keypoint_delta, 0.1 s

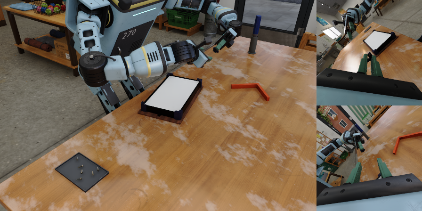R 196 450 1083, 56 34 76, 60 47 -65, 46. L 288 504 1284, -58 24 -78, -38 76 52, 12. Base. Camera 645, 0 55 84, 100 0 0

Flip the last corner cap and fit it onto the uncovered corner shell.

R500500500 L482509458499460489498464500
